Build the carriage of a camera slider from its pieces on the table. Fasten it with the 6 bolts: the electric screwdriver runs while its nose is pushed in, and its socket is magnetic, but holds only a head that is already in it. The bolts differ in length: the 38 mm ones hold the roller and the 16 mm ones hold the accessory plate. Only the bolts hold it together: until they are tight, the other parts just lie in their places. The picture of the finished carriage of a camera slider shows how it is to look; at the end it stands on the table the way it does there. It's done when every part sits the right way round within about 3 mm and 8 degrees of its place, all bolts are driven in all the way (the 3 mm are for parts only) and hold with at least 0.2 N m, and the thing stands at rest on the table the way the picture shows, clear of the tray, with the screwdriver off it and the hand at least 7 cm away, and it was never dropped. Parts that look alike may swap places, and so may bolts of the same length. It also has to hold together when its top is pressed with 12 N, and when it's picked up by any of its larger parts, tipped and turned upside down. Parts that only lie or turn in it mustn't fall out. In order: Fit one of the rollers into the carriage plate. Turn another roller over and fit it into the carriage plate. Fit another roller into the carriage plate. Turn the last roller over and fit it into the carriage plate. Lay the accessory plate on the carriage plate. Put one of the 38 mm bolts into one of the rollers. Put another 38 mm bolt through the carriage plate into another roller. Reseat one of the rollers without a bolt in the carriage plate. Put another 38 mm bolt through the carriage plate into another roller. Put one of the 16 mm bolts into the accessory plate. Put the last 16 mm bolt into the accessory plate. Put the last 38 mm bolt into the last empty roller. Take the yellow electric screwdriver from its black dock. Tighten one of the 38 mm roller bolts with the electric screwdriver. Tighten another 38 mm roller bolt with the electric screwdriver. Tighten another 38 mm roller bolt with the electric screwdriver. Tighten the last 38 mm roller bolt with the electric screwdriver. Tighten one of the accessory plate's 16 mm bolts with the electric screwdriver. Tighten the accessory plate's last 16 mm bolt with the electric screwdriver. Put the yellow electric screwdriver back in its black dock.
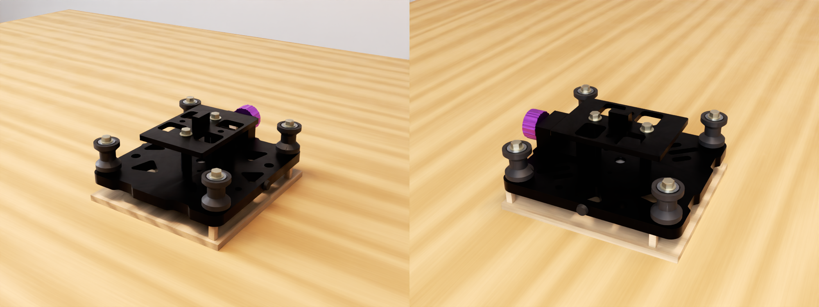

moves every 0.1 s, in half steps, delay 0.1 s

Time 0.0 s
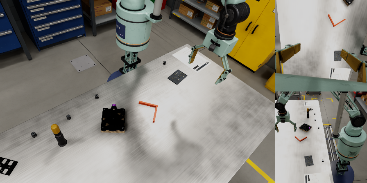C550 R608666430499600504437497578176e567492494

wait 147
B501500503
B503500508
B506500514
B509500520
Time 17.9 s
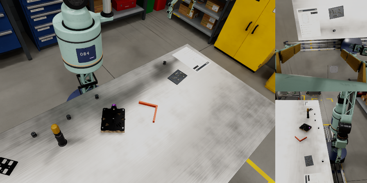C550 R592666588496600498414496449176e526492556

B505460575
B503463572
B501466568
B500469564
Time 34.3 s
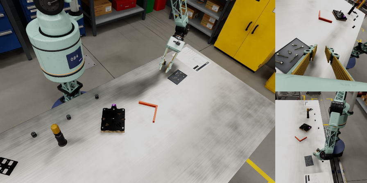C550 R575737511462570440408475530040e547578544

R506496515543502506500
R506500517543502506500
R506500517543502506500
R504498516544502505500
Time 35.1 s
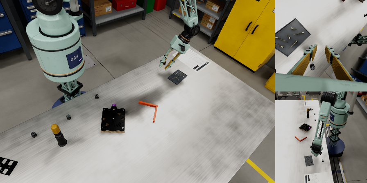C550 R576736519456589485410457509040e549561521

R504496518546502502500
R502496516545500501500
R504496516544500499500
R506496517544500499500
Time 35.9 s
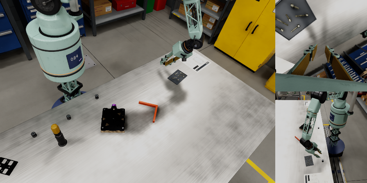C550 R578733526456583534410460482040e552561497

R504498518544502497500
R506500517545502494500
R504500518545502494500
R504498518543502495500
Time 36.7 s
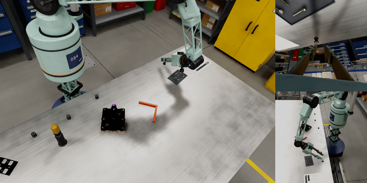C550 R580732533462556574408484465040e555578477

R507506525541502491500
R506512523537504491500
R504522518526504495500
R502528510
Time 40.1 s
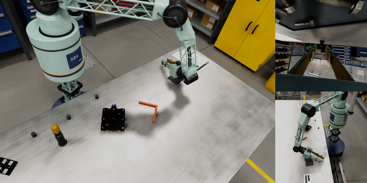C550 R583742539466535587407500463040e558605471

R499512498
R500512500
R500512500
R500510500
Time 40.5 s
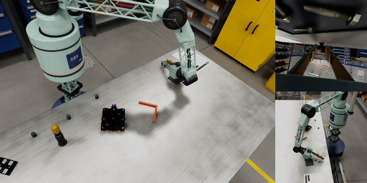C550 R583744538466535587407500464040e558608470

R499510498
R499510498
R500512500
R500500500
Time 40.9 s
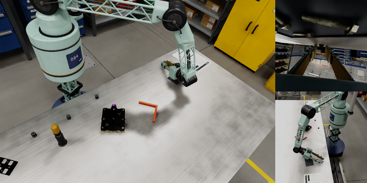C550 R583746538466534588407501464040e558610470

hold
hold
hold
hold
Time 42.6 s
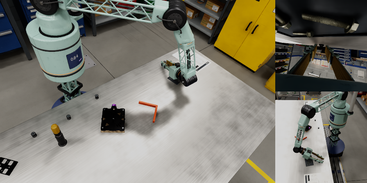C550 R583745538466535587407500464037e558609470

hold
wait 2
R500496500
R501488502
R501474502
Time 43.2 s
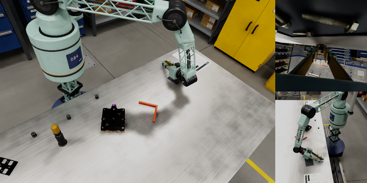C550 R583745538466535588407500464023e558609470

R500460500
R501458497
R501474497
hold
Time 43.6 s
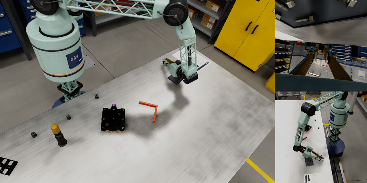C550 R583738538467535588406501465023e558601470

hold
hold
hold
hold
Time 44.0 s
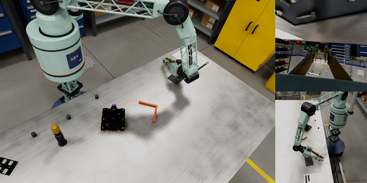C550 R583737538466535587407500464023e558601470

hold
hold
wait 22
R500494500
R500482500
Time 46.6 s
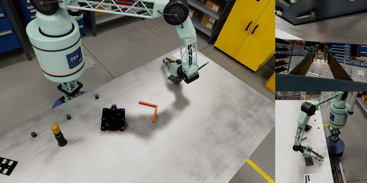C550 R583737538466535587407500464023e558601470

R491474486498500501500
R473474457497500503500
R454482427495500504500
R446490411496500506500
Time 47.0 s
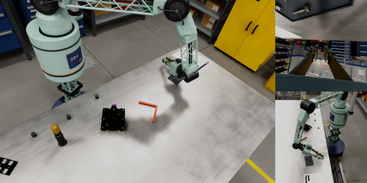C550 R579733533467536587406499465025e557595468

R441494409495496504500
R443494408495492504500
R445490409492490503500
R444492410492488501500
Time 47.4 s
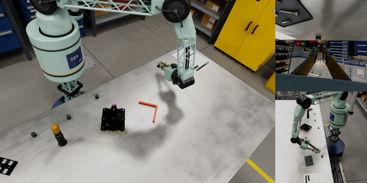C550 R568731514467538586406497465010e553589453

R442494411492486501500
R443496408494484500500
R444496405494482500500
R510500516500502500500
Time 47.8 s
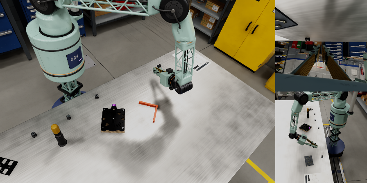C550 R556730496462542582409496459010e549583440

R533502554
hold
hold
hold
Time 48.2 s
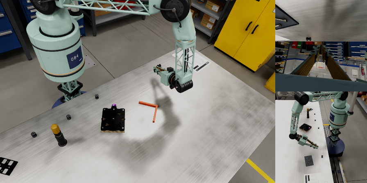C550 R558730500463542583408496461010e550583442

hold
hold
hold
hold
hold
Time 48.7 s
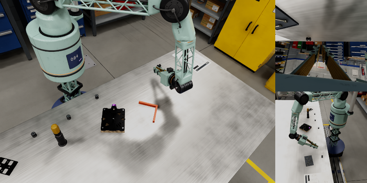C550 R558730500463542583408496461010e549583441

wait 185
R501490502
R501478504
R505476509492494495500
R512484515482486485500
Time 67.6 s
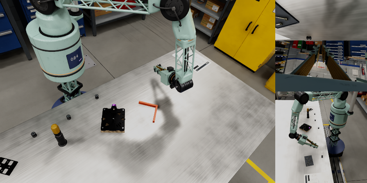C550 R558727500463542583408496461010e549581442

R515492522476480481500
R515496522475478479500
R516500520475478477500
R516498520475478477500
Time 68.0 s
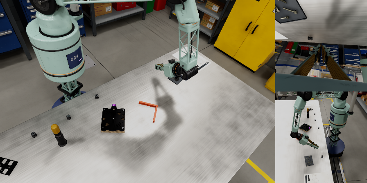C550 R561726504460559571414502450010e549568453

R513500519473478478500
R509502520473476478500
R509504520474476475500
R511504519476476475500
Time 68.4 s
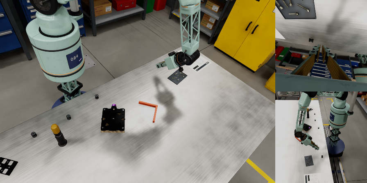C550 R564727508461575553423505436010e548556467

R511504517477476477500
R510502516477476477500
R510504516478476476500
R510504516478476476500
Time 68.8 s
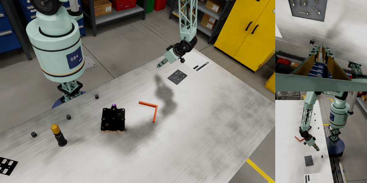C550 R566728512468588535436507423010e546546482

R513504517480474475500
R513502519480474475500
R511500517482474475500
R511502517482474475500
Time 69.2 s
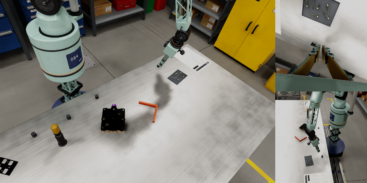C550 R569729515479596519452507412010e543538495

R511502517482474475500
R509500518485476476500
R507500514489482481500
R505500509493488488500
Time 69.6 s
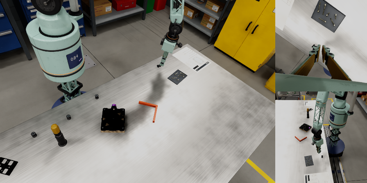C550 R571729518493600507470504405010e539533506

R501500504495494493500
hold
hold
hold
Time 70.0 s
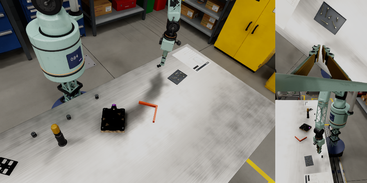C550 R571729519498600504473503404010e538532510

hold
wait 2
R500502500500498500500
R502504499499496496500
R504506500497490491500
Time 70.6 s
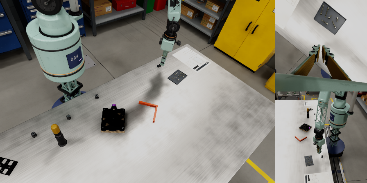C550 R571729519498600504474503404010e538532510

R508506504494486485500
R509504507493482481500
R511504513492478479500
R511500517492476479500
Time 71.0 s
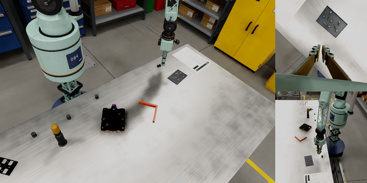C550 R573731520506600501483502401010e538532513

R509500518494480479500
R505498513496484482500
R504498511498490490500
hold
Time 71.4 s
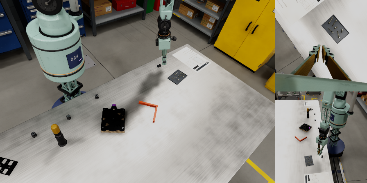C550 R575731523520598499498499400010e537532518

R501500502
hold
R500498500499500498500
hold
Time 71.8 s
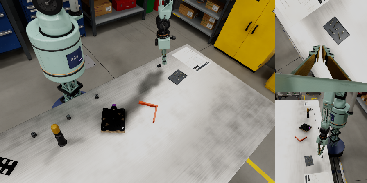C550 R575731524521598499500499400010e537532519

hold
hold
R500502500500500500531
R501502502499498498500
R502502506500494494500
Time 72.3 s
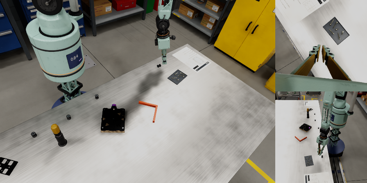C550 R575731524522598499500499400010e537532519

R503502509500486487500
R507504514499480479500
R513504519499476475500
R515502522500474472500
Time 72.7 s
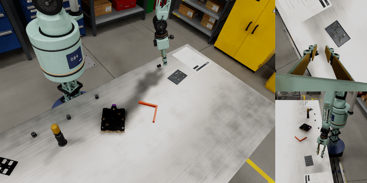C550 R577731526530595500509498400041e537534521

R516502522502474470500
R515504524505474468500
R517504528509476467500
R517506528512478468500
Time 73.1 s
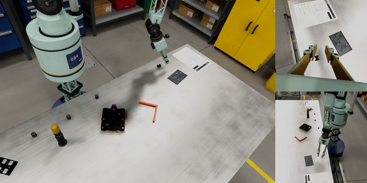C550 R580732530547588508526495404041e540540522

R517504530514478467500
R519502529515480467500
R519500529519480465500
R518502532521482465500
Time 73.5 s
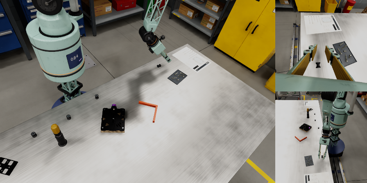C550 R584733536563575522539495408041e546553519

R520504531523484464500
R518506532523486464500
R517508530523486464500
R519508529525486463500
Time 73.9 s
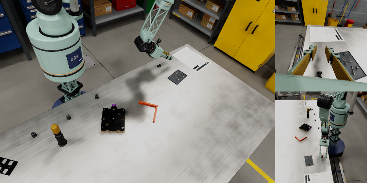C550 R588733543574556537547496412041e553572514

R521512528526488465500
R521520528524490466500
R514526520516492475500
R505532507510496486500
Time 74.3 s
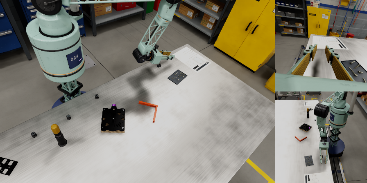C550 R593735550581532549553498415041e558596510

R499524498
R499514498
hold
hold
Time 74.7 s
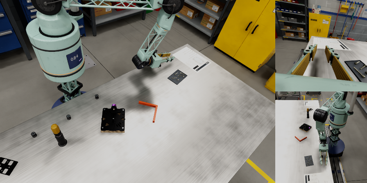C550 R593740551582525552554498416041e558607508

hold
hold
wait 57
R500490500
R499480498
